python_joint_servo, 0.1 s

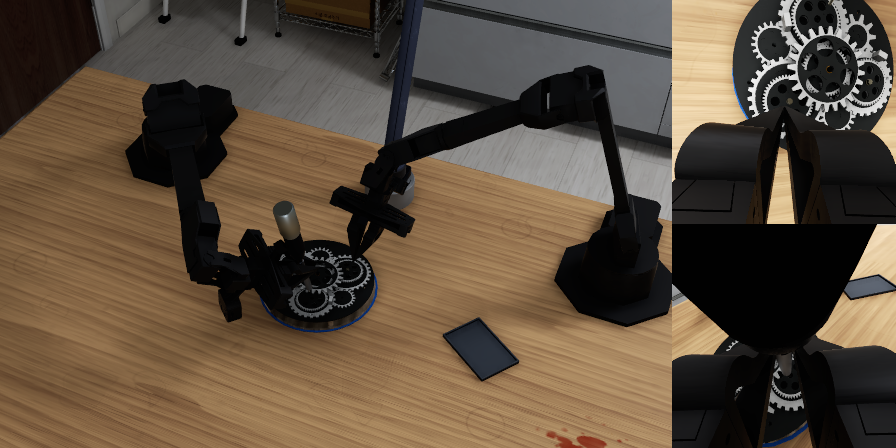R joints 39 50 54 61 95 78, 349 -7 112, -71 55 -44, 65 75 -11, 11. L joints 76 20 99 -25 49 -91, 239 32 59, 37 -16 -92, -5 -99 15, 0. Camera 1323 502 1231, -66 -31 -68, -41 91 -1
right.servo_j([0.681, 0.869, 0.950, 1.066, 1.664, 1.366])
right.gripper.move(0.011)
left.servo_j([1.320, 0.341, 1.734, -0.438, 0.855, -1.589])
left.gripper.move(0.000)

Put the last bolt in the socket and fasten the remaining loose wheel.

right.servo_j([0.680, 0.807, 1.056, 1.069, 1.581, 1.352])
right.gripper.move(0.001)
left.servo_j([1.328, 0.267, 1.784, -0.434, 0.882, -1.590])
left.gripper.move(0.040)
